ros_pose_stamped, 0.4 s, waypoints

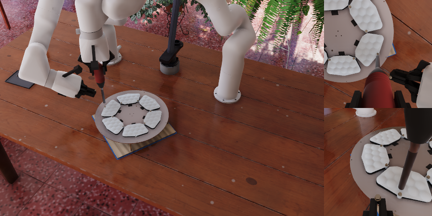R 434 -172 120, -44 76 -49, 87 50 0, 2. L 434 -102 271, 0 -1 -100, 57 -82 0, 36. Camera 1195 552 1015, -64 -32 -70, -44 90 0
right_pose: {position: {x: 0.4336, y: -0.1721, z: 0.1204}, orientation: {x: -0.431, y: -0.747, z: -0.253, w: 0.438}}
right_gripper: {position: 0.0019}
left_pose: {position: {x: 0.4343, y: -0.1020, z: 0.2705}, orientation: {x: 0.955, y: 0.297, z: 0.000, w: 0.002}}
left_gripper: {position: 0.0365}

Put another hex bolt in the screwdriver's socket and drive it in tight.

right_pose: {position: {x: 0.4336, y: -0.1722, z: 0.1204}, orientation: {x: -0.431, y: -0.747, z: -0.253, w: 0.439}}
right_gripper: {position: 0.0000}
left_pose: {position: {x: 0.4349, y: -0.1022, z: 0.2726}, orientation: {x: 0.955, y: 0.297, z: 0.000, w: 0.003}}
left_gripper: {position: 0.0000}
